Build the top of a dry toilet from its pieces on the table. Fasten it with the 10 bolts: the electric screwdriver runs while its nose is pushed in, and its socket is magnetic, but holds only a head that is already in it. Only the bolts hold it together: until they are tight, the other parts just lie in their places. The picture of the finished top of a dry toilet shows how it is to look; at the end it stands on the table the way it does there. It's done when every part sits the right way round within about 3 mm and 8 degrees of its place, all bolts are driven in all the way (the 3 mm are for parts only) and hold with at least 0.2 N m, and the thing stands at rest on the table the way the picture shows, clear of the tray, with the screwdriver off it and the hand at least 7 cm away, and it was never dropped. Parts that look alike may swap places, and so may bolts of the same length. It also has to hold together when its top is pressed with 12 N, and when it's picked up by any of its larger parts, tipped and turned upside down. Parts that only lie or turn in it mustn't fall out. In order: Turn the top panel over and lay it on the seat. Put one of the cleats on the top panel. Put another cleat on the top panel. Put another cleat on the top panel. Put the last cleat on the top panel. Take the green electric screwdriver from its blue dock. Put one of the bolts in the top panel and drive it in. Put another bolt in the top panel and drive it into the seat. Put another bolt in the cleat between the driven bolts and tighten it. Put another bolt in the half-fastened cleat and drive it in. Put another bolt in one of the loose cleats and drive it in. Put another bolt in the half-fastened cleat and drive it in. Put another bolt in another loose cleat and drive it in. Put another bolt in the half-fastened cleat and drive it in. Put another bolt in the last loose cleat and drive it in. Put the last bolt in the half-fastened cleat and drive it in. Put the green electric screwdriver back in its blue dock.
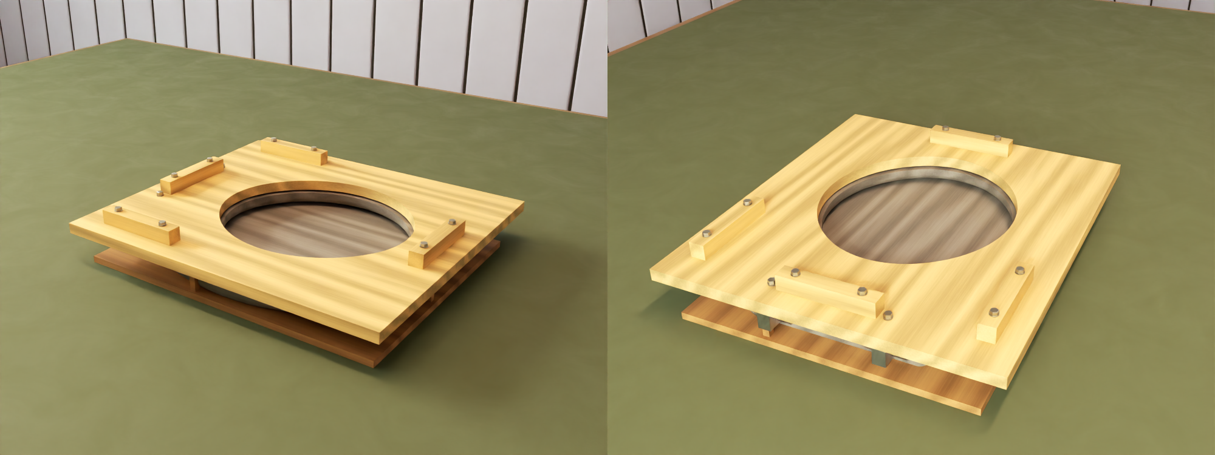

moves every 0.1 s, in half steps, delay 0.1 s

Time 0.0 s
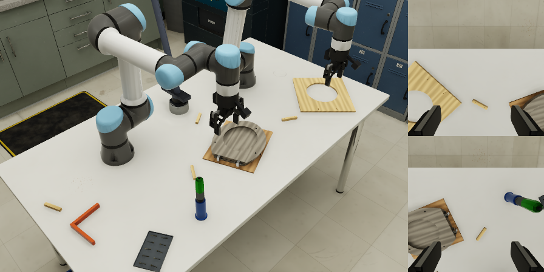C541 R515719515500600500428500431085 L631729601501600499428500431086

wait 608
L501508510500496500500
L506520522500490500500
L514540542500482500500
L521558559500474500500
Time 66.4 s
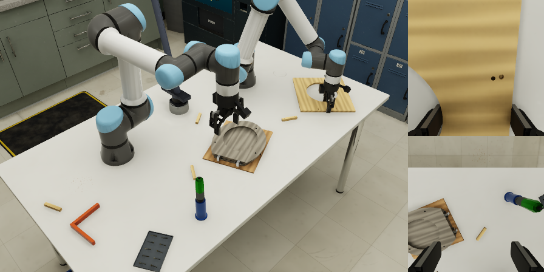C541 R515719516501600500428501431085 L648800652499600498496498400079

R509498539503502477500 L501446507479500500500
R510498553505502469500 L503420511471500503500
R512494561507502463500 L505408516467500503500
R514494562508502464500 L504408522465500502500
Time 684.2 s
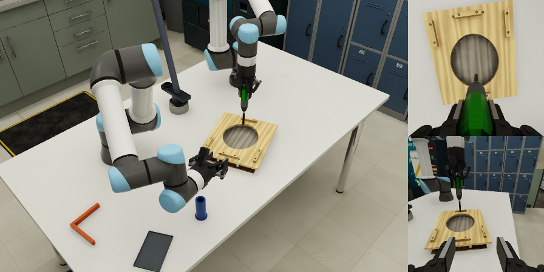C541 R510738503550521584586500449054 L537739589499600500415499553030

R551506557 L483488400
R540508549 L485488401
R526506537 L485488401
R514504521 L486490399
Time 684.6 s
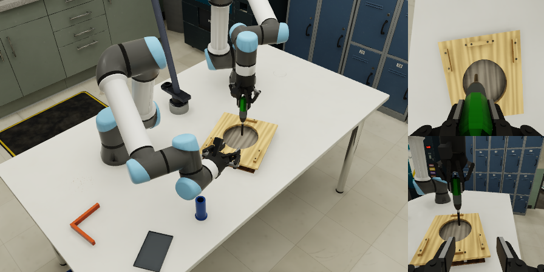C541 R519739514550521584586500449054 L534736568499600500415499553030

R505502507 L485488401497502501500
L485488401
L488486400
L489488399
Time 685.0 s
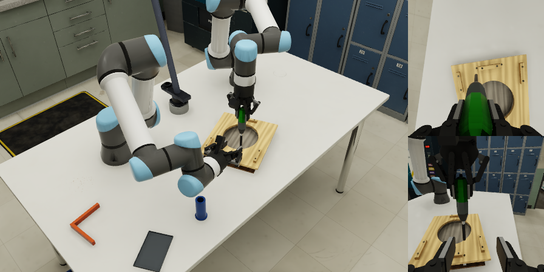C541 R520740515551521584586500448054 L531734549499600499416500554030

L489488406
L491494425
L497496460
hold
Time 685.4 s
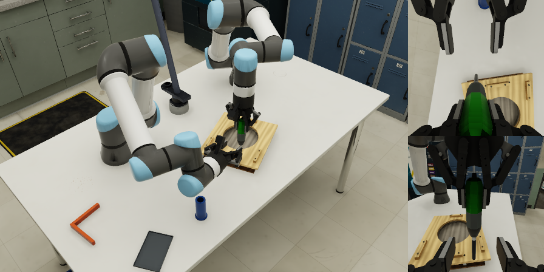C541 R520740515551521584586500448054 L529732531499600499416499554030

R500500500
hold
hold
L500498500
R500500500500500500490
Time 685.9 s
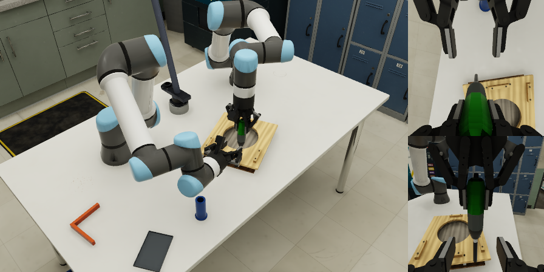C541 R520740515551521584585500448054 L529732530499600499416500554030

R503500506
R508502515
R514504524
R521506532502502501500
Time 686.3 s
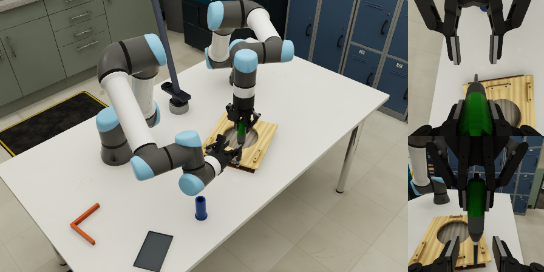C541 R522740518551521584586500448044 L529732530499600499416500554030

R525506538
R524508545
R525508543501500498500
R524508540503500499500
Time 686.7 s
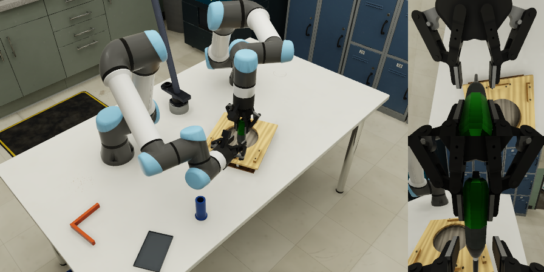C541 R527742527551520584585500448044 L529732530499600499416500554030

R521506529
R515502519
R509500509
R503500504
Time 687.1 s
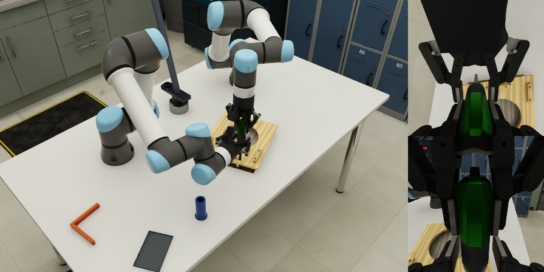C541 R530743531551519584585501448044 L529732530499600499416500554030

hold
hold
R500500500500502500474
hold
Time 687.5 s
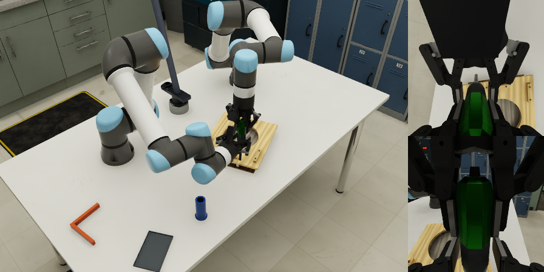C541 R530743532552519583585501447031 L529732530499600499416500554030

R500498500500500500500
hold
L499500502
hold
hold
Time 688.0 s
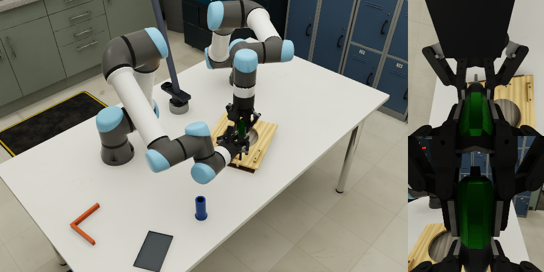C541 R530743532552519583585501447030 L529732530499600499416500554030

hold
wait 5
L500502500500502500524
hold
L500500500
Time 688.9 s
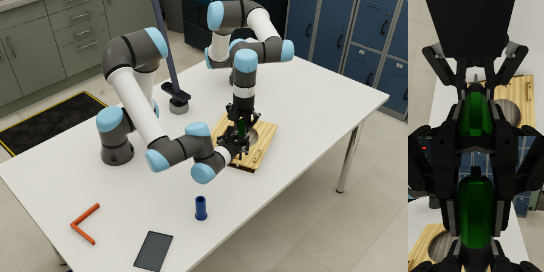C541 R530743532552519583585501447030 L529732530499600499416500554056

hold
L500496500
L500488500
L503472499
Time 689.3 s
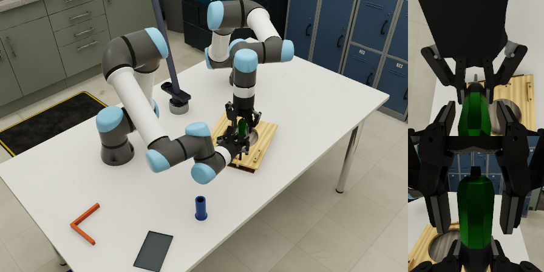C541 R530743532552519584585501447030 L529732530499600499416500555054

L503448499
L503430504
L505430507
L514444517
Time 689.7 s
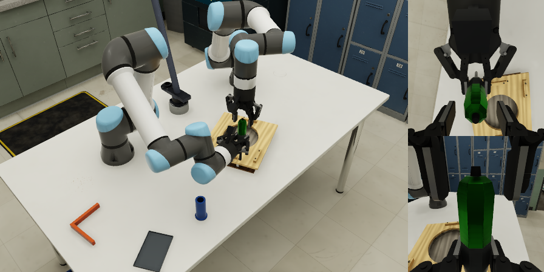C541 R530743532552519584585501447030 L530720531499600498416500555054

L533474540
R499500497 L547498564
R492498489500502500500 L553514574
R481496476500506500500 L556520578
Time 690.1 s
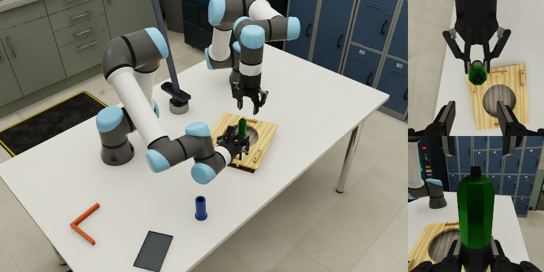C541 R530743531552519583585501447030 L537716541499600498416500555054

R465496460499510502500 L552524580
R450498446499514502500 L550524584
R441498436498516499500 L553522583
R439496431498516499500 L558520581
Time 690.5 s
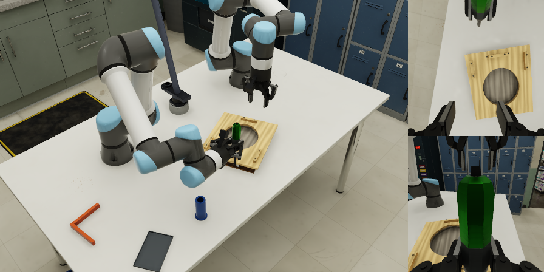C541 R521742521559520578580501440030 L549721559498600498416499555054

R439496431499516502500 L558520579
R437496427499518502500 L558520581
R437496427498518499500 L558522581
R439496428498516499500 L558526581
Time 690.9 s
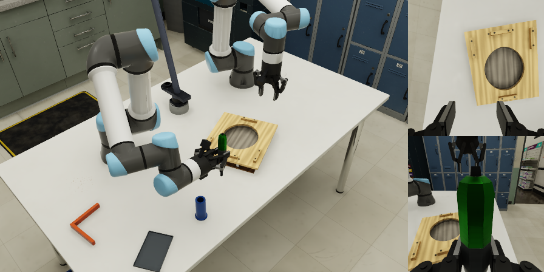C541 R508742506569520570571500430030 L562726576498600498416500555054

R438496430499516502500 L557524583
R439496433499516502500 L558522586
R447500438498514499500 L557520583
R460508449498512499500 L558522579504500497500
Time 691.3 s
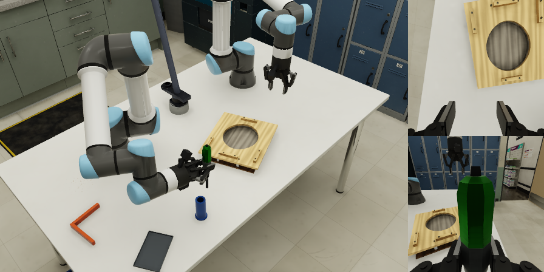C541 R495741491577521560562500421030 L574731595498600498416500555054

R477520472 L558522581
R493524492 L559522584
R502516501 L556518582
L553516583
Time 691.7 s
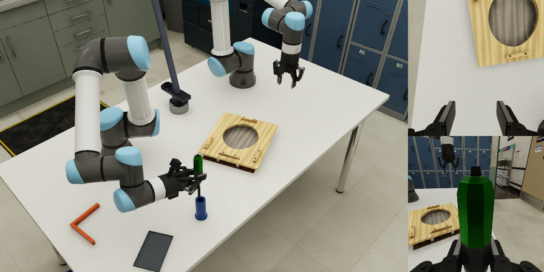C541 R490744485579521557559499419030 L585736610499600499416500555054

L553516583
R500498500 L557516588
L560518587
L562520583
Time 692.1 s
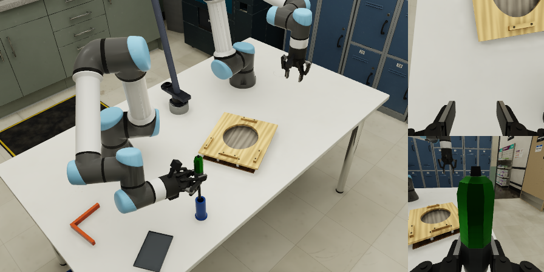C541 R491745486579521557559499419030 L598740631499600499416500555054

L557520576
L547518564
L527510538
hold
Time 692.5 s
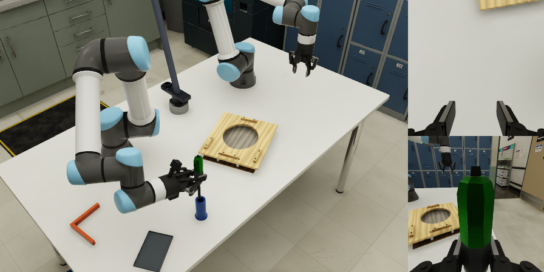C541 R491745486579521557559499419030 L609745647499600499416500555054

hold
hold
hold
R500506500
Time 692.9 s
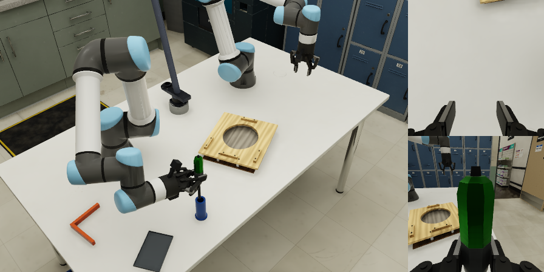C541 R491745486579521557559499419030 L609744647500600500416500555054

R500516500
R500530500
R499544502
R497556501
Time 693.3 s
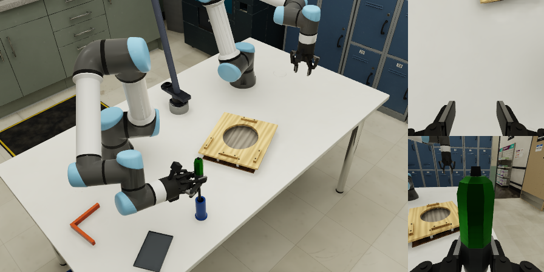C541 R491749486579521557559499419030 L609744647500600500416500555054

R499560497
R499560497
R499558502
R497550501
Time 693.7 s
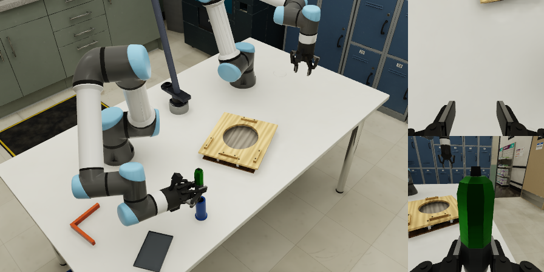C541 R490763485579521557559499419030 L609744647500600500416500555054

R500532500
R501518498
R500514500
R500518500500500500500
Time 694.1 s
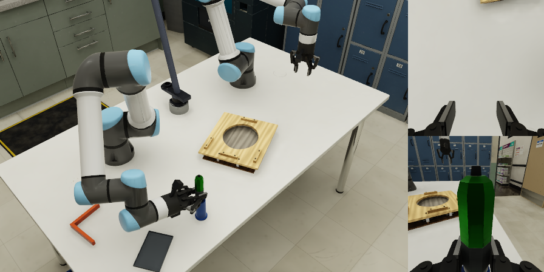C541 R490768485579521557559499419030 L609744647500600500416500555054

hold
hold
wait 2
R500516500500500500524
hold
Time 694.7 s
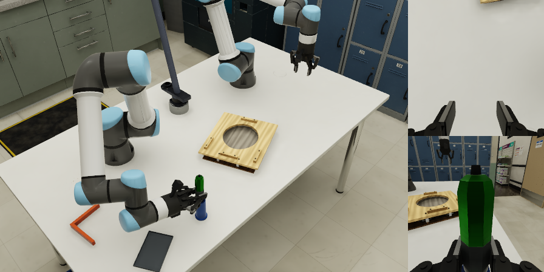C541 R490769485580521557558499419030 L609744647500600500416500555054

hold
hold
R500500500499500502500
R494496494
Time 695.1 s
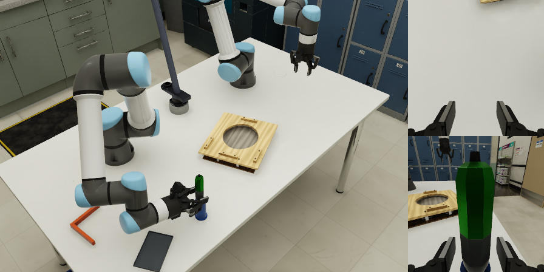C541 R490771485580521557558499419054 L609744647500600500416500555054

R484492487
R468488476
R450484466
R438482460
